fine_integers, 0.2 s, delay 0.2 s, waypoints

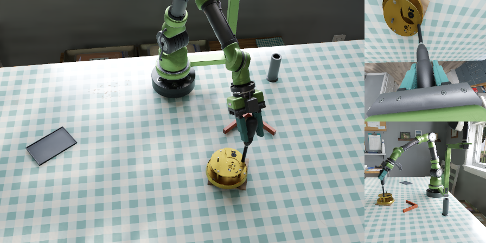R 460 186 978, 55 16 -82, -28 96 0, 39. Camera 1229 -98 1974, -64 7 -76, 11 99 0
45968,18639,97793,-3625,25047,1108,3908

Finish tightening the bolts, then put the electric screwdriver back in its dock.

45970,18642,97421,-3640,25048,1126,2916
